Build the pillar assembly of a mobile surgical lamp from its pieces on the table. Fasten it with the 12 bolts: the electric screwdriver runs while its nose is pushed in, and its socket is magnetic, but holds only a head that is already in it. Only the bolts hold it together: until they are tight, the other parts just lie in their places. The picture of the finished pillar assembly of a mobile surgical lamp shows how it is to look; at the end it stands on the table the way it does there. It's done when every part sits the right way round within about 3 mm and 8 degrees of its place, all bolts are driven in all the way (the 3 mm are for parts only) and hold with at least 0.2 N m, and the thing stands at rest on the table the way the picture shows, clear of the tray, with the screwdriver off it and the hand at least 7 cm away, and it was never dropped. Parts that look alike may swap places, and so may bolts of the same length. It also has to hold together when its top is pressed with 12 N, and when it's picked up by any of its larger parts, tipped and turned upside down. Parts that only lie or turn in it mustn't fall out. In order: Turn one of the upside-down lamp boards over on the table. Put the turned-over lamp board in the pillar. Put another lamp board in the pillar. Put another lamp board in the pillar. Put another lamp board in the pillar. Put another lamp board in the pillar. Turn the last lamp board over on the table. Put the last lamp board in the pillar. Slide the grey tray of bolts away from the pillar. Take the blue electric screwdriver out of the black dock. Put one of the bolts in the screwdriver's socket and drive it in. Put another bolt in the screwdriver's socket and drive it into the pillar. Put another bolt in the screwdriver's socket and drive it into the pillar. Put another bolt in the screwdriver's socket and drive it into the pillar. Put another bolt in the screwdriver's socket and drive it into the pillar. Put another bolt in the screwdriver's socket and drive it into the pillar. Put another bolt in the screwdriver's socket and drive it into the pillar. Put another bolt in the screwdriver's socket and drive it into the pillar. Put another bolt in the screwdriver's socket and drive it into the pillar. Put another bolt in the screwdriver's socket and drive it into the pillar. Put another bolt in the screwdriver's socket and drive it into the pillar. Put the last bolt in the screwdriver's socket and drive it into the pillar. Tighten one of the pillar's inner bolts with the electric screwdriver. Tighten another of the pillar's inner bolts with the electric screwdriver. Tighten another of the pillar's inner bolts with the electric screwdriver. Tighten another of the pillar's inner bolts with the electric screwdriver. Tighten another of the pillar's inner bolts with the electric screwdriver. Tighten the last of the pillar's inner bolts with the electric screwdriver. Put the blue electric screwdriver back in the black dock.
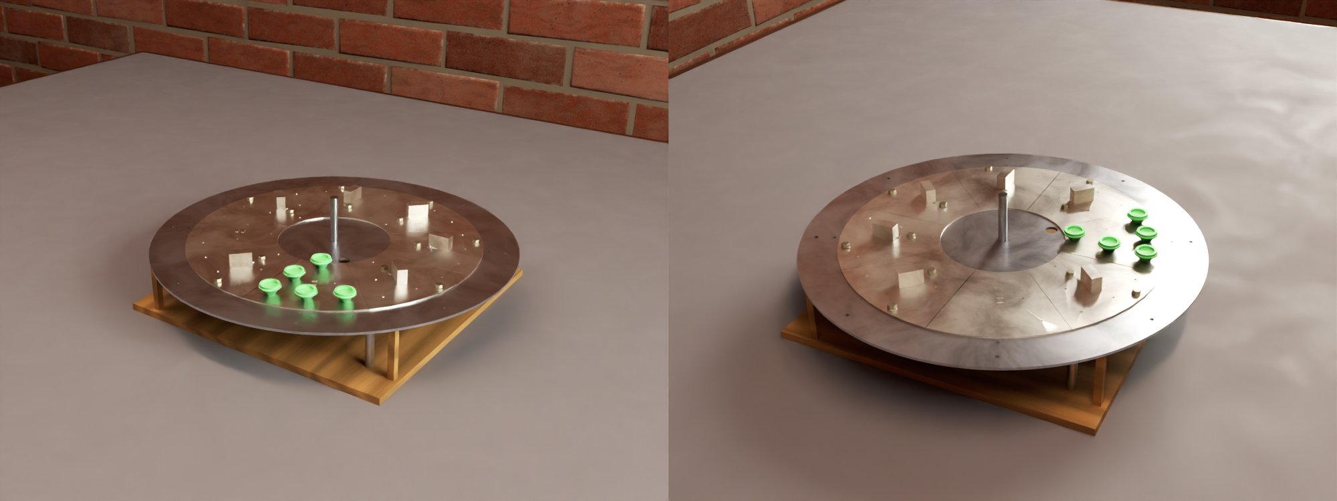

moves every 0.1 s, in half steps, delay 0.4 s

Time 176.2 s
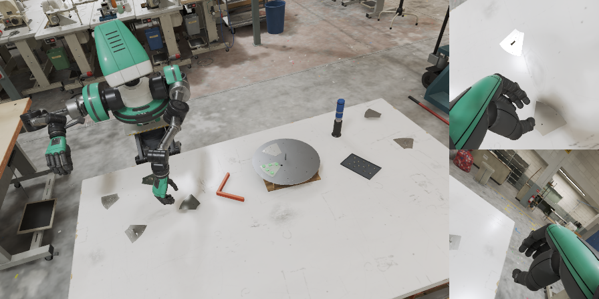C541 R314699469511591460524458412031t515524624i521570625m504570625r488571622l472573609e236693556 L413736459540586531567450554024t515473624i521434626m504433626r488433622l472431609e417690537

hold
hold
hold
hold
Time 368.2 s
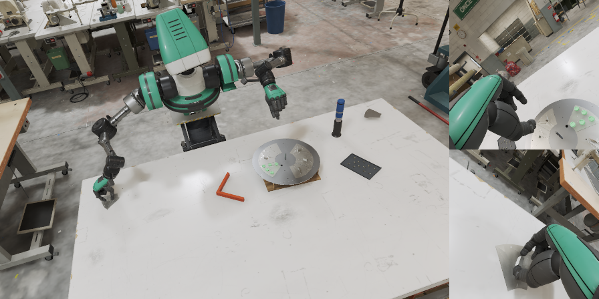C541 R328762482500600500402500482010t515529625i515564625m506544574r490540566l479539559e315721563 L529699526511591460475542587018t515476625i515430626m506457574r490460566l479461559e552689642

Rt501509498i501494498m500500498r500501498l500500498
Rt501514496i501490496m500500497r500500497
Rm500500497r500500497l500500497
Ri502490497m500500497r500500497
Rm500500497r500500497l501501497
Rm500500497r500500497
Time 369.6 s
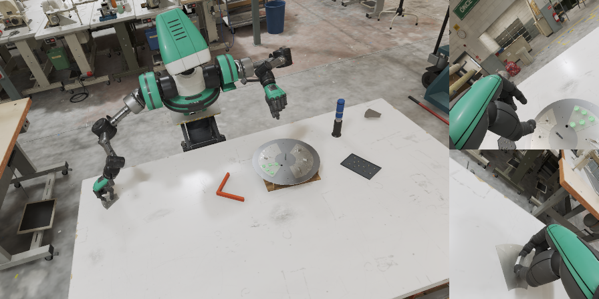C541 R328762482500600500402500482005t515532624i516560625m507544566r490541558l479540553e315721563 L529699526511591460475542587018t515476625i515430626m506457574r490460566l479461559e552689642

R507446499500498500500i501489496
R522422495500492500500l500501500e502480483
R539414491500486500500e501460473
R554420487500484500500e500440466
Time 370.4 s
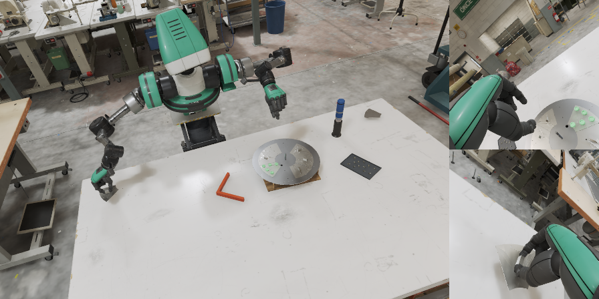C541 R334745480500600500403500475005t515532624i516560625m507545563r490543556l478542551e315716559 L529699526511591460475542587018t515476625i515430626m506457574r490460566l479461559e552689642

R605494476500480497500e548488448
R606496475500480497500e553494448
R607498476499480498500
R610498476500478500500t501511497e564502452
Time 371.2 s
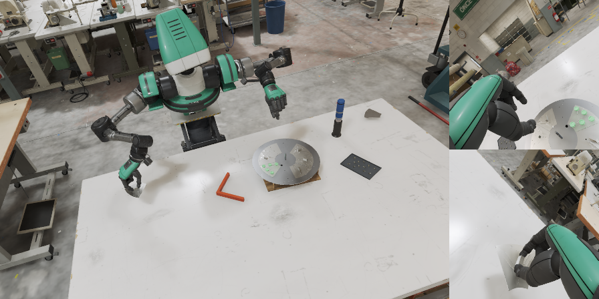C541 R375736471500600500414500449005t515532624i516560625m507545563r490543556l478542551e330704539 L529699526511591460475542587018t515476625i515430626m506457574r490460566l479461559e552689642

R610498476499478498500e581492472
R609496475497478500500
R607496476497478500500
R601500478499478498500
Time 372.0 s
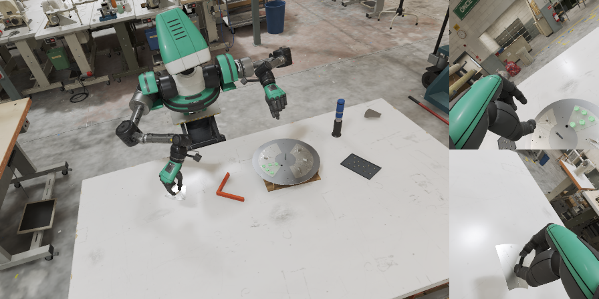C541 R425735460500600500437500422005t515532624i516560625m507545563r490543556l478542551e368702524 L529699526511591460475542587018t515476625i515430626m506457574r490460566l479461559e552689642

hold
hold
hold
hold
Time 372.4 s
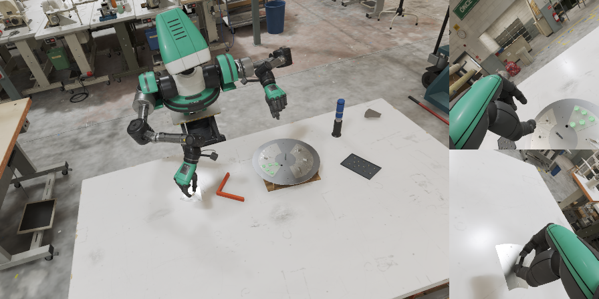C541 R437735457501600500444501417005t515532624i516560625m507545563r490543556l478542551e378701524 L529699526511591460475542587018t515476625i515430626m506457574r490460566l479461559e552689642

hold
B500503500
B500509500
R503498500 B500516500
B499524500
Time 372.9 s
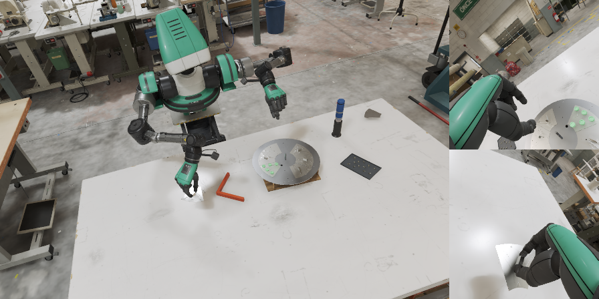C541 R437735457501600500445500417005t515532624i516560625m507545563r490543556l478542551e379701524 L529699526511591460475542587018t515476625i515430626m506457574r490460566l479461559e552689642

B499532500
B499539500
B499545500
B498551499
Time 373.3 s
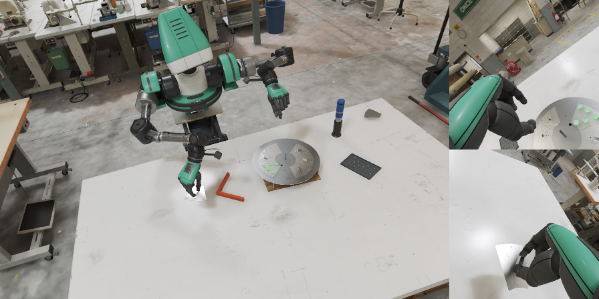C541 R443736459501600500445501417005t515532624i516560625m507545563r490543556l478542551e385701526 L535699527512591460475542587018t515476625i515430626m506457574r490460566l479461559e558689644

B498555499
B498559500
B499561500
B499562500
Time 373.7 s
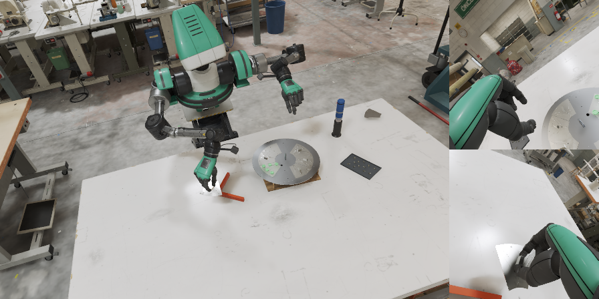C541 R458735463501600500445501417005t515532624i516560625m507545563r490543556l478542551e398701530 L551699532511591460475542587018t515476625i515430626m506457574r490460566l479461559e570689648

B498562500
B498561499
B498559499
B498556500
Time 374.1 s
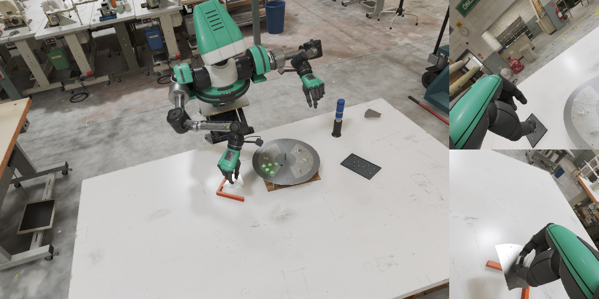C541 R483735471501600500445500417005t515532624i516560625m507545563r490543556l478542551e421701537 L575699540511591459475542587018t515476625i515430626m506457574r490460566l479461559e594689655

B499552500
B499547500
B499541500
B499534500
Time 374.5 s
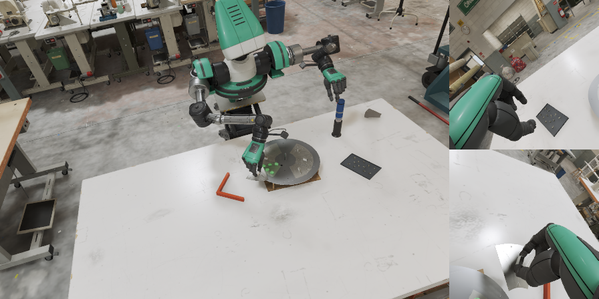C541 R507735479501600500445500417005t515532624i516560625m507545563r490543556l478542551e446701545 L600699548511591459475542587018t515476625i515430626m506457574r490460566l479461559e619689663

B499527500
B499520500
B500511500
hold
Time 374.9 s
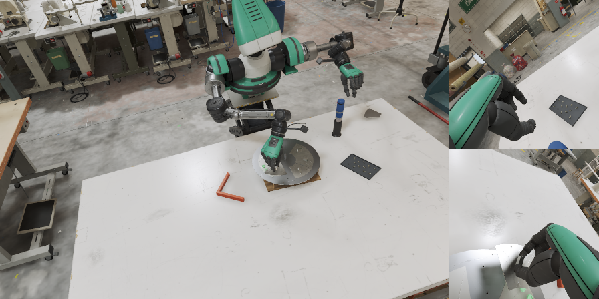C541 R526735485501600500445500417005t515532624i516560625m507545563r490543556l478542551e466701551 L618699553511591459475542587018t515476625i515430626m506457574r490460566l479461559e639689669

hold
L494498499
hold
hold
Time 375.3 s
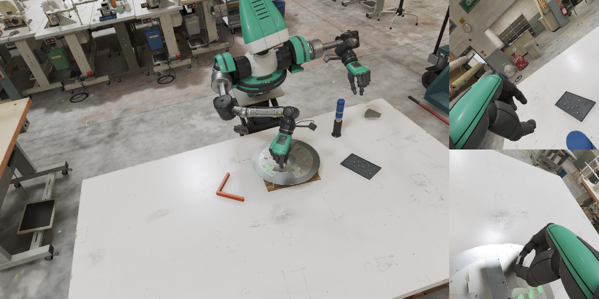C541 R533735487501600500445500417005t515532624i516560625m507545563r490543556l478542551e474701554 L625699556511591459475542587018t515476625i515430626m506457574r490460566l479461559e647689672

hold
hold
hold
hold
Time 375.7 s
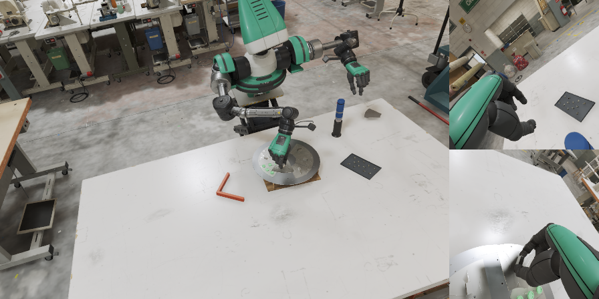C541 R532735487501600500445500417005t515532624i516560625m507545563r490543556l478542551e474701554 L625699555511591460475542587018t515476625i515430626m506457574r490460566l479461559e647689672

hold
hold
hold
hold
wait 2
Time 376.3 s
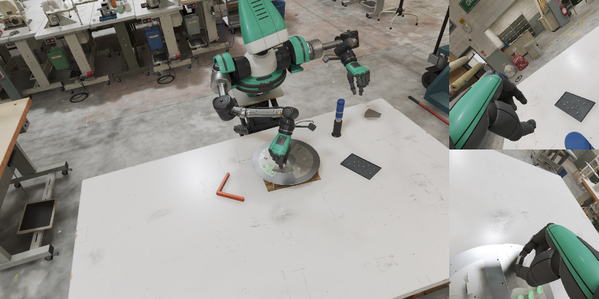C541 R532735487501600500445500417005t515532624i516560625m507545563r490543556l478542551e474701554 L625699555511591460475542587018t515476625i515430626m506457574r490460566l479461559e647689672

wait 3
R501508502
R505530503
R509546505
R505550503
R501538502
R500520500
hold
hold
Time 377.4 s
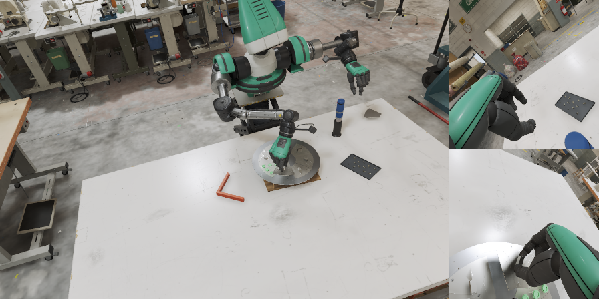C541 R533741487501600500445501417005t515532624i516560625m507545563r490543556l478542551e475704554 L625699555511591460475542587018t515476625i515430626m506457574r490460566l479461559e647689672

hold
hold
Ri502489496
hold
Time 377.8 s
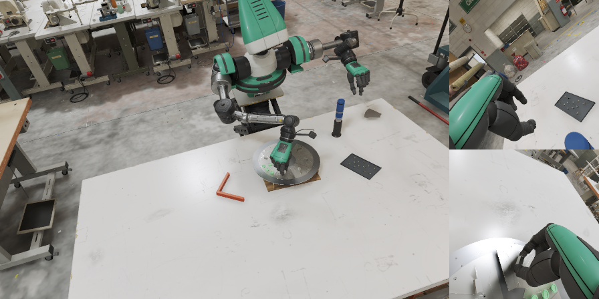C541 R533746487501600500445500417005t515532624i516560625m507545563r490543556l478542551e475706555 L625699555511591460475542587018t515476625i515430626m506457574r490460566l479461559e647689672

hold
hold
hold
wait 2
R500504503500502500500
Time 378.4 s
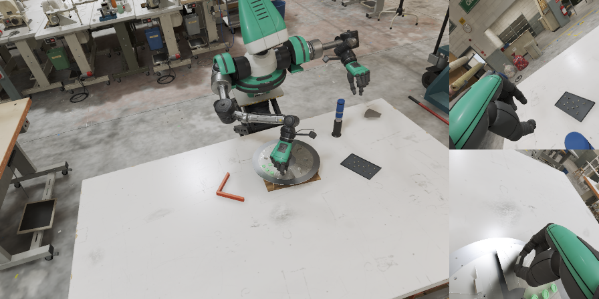C541 R533746487501600500445500417005t515532624i516560625m507545563r490543556l478542551e475706555 L625699555511591460475542587018t515476625i515430626m506457574r490460566l479461559e647689672

R500512503500504500500t502511497
R501516502
R502514499500502500500
R500508500
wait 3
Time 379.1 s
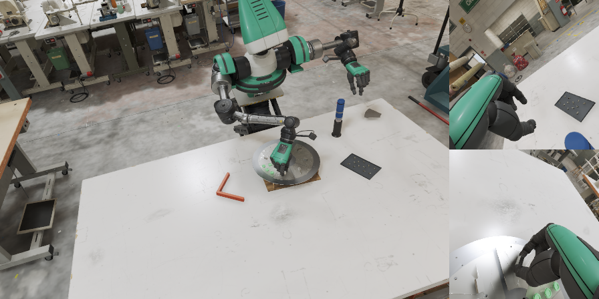C541 R534749488501600500443501418005t516532624i516560625m507545563r490543556l478542551e476708555 L625699555511591460475542587018t515476625i515430626m506457574r490460566l479461559e647689672

Rt501512497
hold
hold
R500500500
hold
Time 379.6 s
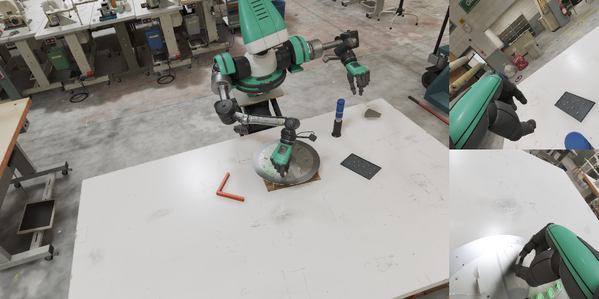C541 R534749488501600500443501418005t516532624i516560625m507545563r490543556l478542551e476708555 L625699555511591460475542587018t515476625i515430626m506457574r490460566l479461559e647689672

hold
hold
hold
hold
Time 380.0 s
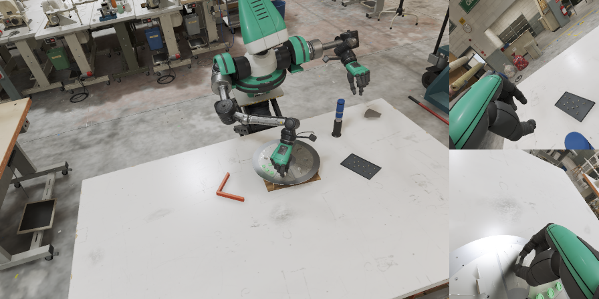C541 R534750488501600500443501418005t516532624i516560625m507545563r490543556l478542551e476708555 L625699555511591460475542587018t515476625i515430626m506457574r490460566l479461559e647689672

Rt500511497
R500500500
R500502500
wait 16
R498502501
R498502504500498500500
R499502506500496500500
R499502506
R501500507t501511497
R499500506
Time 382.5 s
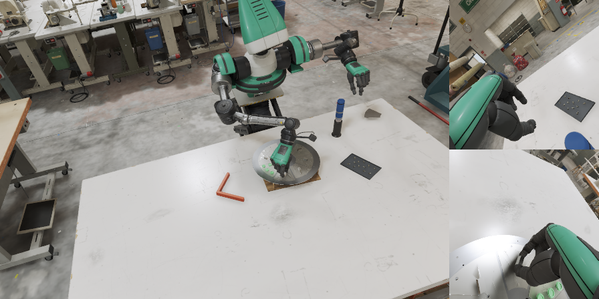C541 R534750488501600500443501418005t515532624i516560625m507545563r490543556l478542551e475708555 L625699555511591460475542587018t515476625i515430626m506457574r490460566l479461559e647689672

R498502504
R500502503
hold
hold
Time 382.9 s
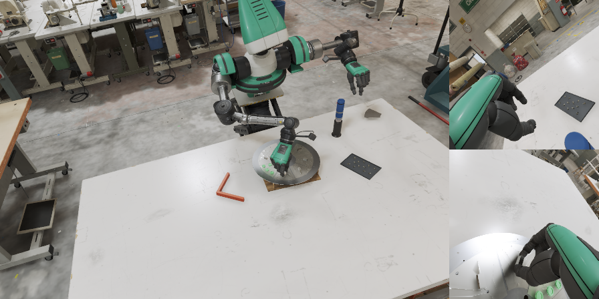C541 R534750489501600500444501417005t515532624i516560625m507545563r490543556l478542551e474708555 L625699555511591460475542587018t515476625i515430626m506457574r490460566l479461559e647689672

hold
hold
Re510536510
hold
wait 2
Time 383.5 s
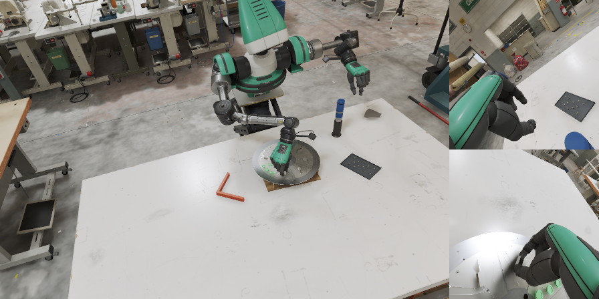C541 R534750489501600500444501417005t516532624i516560625m507545563r490543556l478542551e474709555 L625699555511591459475542587018t515476625i515430626m506457574r490460566l479461559e647689672

hold
hold
hold
hold
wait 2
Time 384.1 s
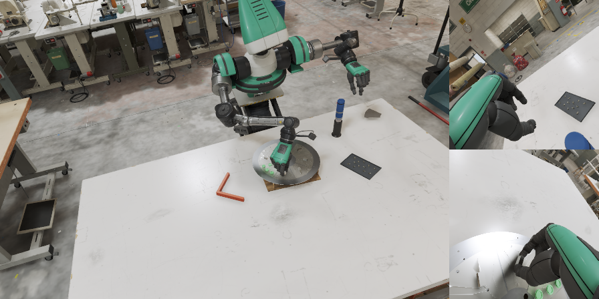C541 R534750489501600500444501417005t515532624i516560625m507545563r490543556l478542551e475713556 L625699555511591459475542587018t515476625i515430626m506457574r490460566l479461559e647689672

hold
R498500501
R500500503501498502500
hold
R501500504
R501500504
R500500503
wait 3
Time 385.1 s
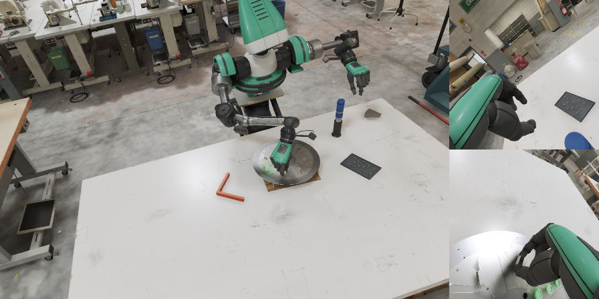C541 R534750490501600500445501417005t516532624i516560625m507545563r490543556l478542551e475713556 L625699555511591460475542587018t515476625i515430626m506457574r490460566l479461559e647689672

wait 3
Re514536514
Rt500511497
R500502503
hold
hold
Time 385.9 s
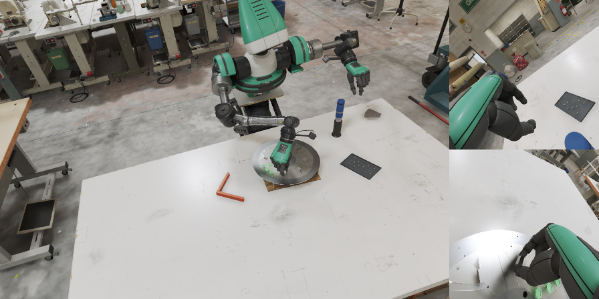C541 R534749490501600500445501416005t516532624i516560625m507545563r490543556l478542551e476716557 L625699555511591459475542587018t515476625i515430626m506457574r490460566l479461559e647689672

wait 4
Rt500505499i501495499
Rt500501500i500499500
Rt500499500i500501500
Rt500498500i500501500
R499500498t500498500i500502500
Rt500498500
hold
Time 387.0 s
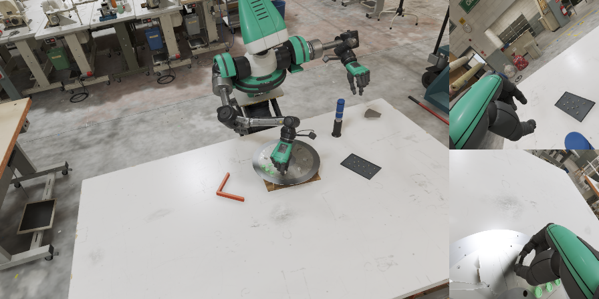C541 R534750490501600500445501417005t516533624i516560625m507545563r490543556l479542551e477718558 L625699555511591459475542587018t515476625i515430626m506457574r490460566l479461559e647689672

Rt500499500
Rt500497500i500502500
R498498501
R498494501t500494500i500505500m500499502r500499502l500499501
R500490500t500496500i499504500m500499506r500499505l500498504
R502484499t500496500i499505500m500498507r500498506
R501478502t500498500m500499507r500499506l500499505
R500474503m500500502r500499505l500499505
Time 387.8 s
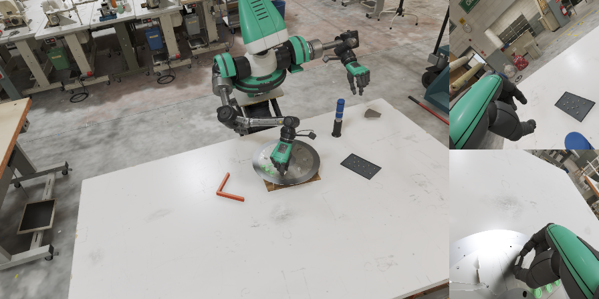C541 R534749490501600500445501417011t515528624i516563625m507545563r490543556l479542551e477718558 L625699555511591460475542587018t515476625i515430626m506457574r490460566l479461559e647689672

R498474501m500500502
R500478500m500500502
hold
Rm499501502
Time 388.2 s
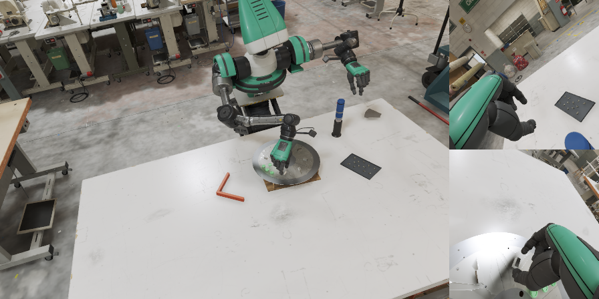C541 R534745490501600500445501417017t515524624i515569625m507543571r490540564l479540557e477716557 L625699555511591460475542587018t515476625i515430626m506457574r490460566l479461559e647689672

hold
Rl500500501
hold
Rm500500501
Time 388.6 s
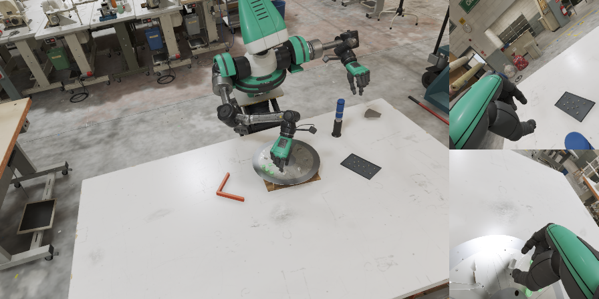C541 R534742490501600500445501417018t515524624i515570625m506543573r490540566l479539559e478715557 L625699555511591460475542587018t515476625i515430626m506457574r490460566l479461559e647689672

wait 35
Le500508497
Re497498500
Le500506497
Re498494501
R498504501500500500500 Le500508497
Re500494503
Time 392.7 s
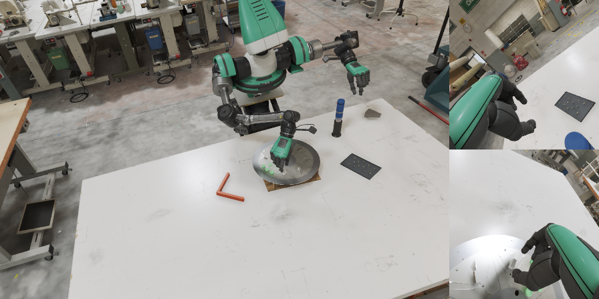C541 R534743491501600500445501417018t515524624i515570625m506543574r490540566l479539560e478715557 L625699556511591460475542587018t515476625i515430626m506457574r490460566l479461559e647689672

Le500506497
Re500492503
Le500508497
Re500492503
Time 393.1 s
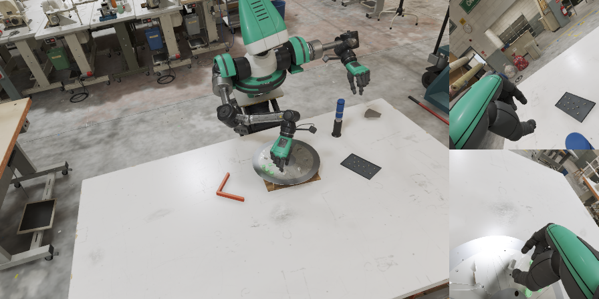C541 R534743490501600500445501417018t515524624i515570625m506543574r490540566l479539560e477715557 L624699555511591460475542587018t515476625i515430626m506457574r490460566l479461559e647690671

Le500508497
Re500492503
Le500508497
Re500492503
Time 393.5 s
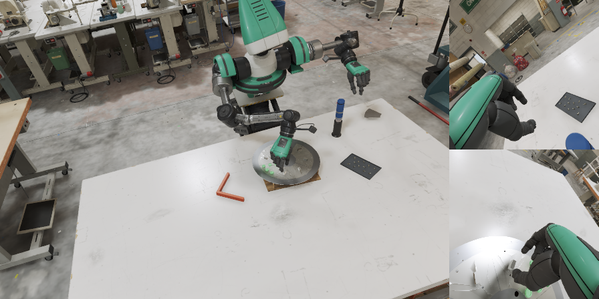C541 R534742490501600500445501417018t515524624i515570625m506543574r490540566l479539560e477714556 L625699555511591460475542587018t515476625i515430626m506457574r490460566l479461559e647689672

Le500508497
Re500492503
Le500508497
Re500492503
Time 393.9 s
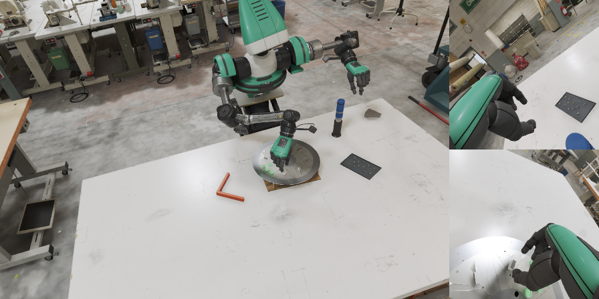C541 R534742490501600500445501417018t515524624i515570625m506543574r490540566l479539560e477714556 L625699555511591460475542587018t515476625i515430626m506457574r490460566l479461559e647689672

Le500508497
Re501492504
Le500508497
Re500492503
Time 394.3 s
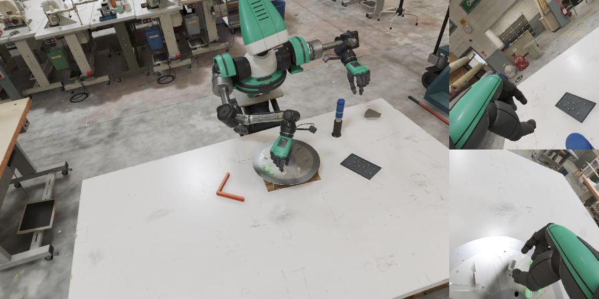C541 R534743490501600500445501417018t515524624i515570625m506543574r490540566l479539560e477715556 L624699555511591460475542587018t515476625i515430626m506457574r490460566l479461559e647690671

Le502508496
Re500490503
Le500508497
Re500494503
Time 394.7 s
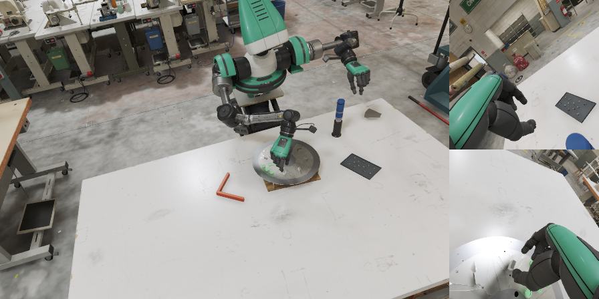C541 R534742490501600500445501417018t515524624i515570625m506543574r490540566l479539560e477714556 L625699556511591460475542587018t515476625i515430626m506457574r490460566l479461559e647689672

Le500508497
Re500492503
Le500508497
Re500492503
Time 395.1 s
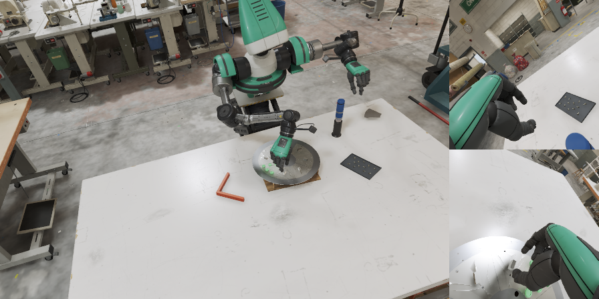C541 R534742490501600500445501417018t515524624i515570625m506543574r490540566l479539560e477714556 L625699556511591460475542587018t515476625i515430626m506457574r490460566l479461559e647689672

Le500508497
Re501492504
Le500508497
Re500492503
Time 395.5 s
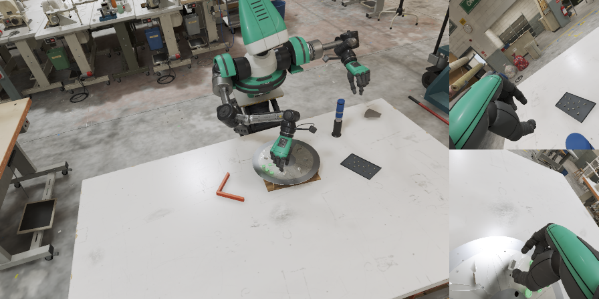C541 R534743490501600500445501417018t515524624i515570625m506543574r490540566l479539560e477715556 L624700555511591460475542587018t515476625i515430626m506457574r490460566l479461559e647690671

Le502510496
Re500490503
hold
hold
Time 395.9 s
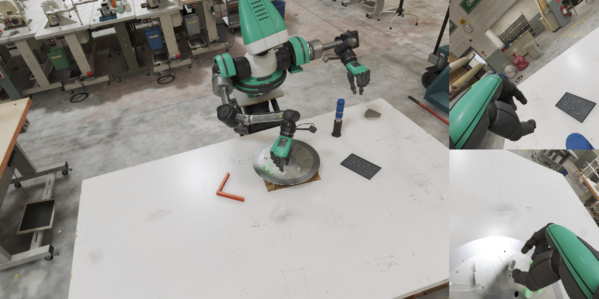C541 R534742490501600500445501417018t515524624i515570625m506543574r490540566l479539560e477714556 L625699556511591460475542587018t515476625i515430626m506457574r490460566l479461559e647689672

hold
R500500500
hold
hold
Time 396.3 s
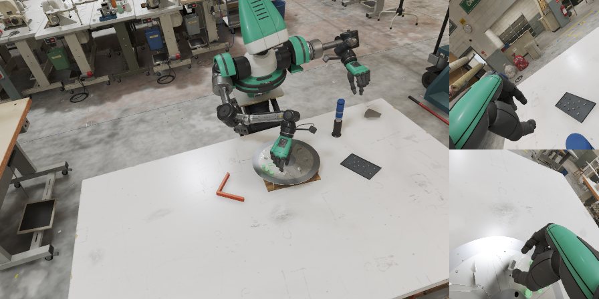C541 R534742490501600500445500417018t515524624i515570625m506543574r490540566l479539560e477714557 L625699555511591459475542587018t515476625i515430626m506457574r490460566l479461559e647689672

hold
hold
hold
hold
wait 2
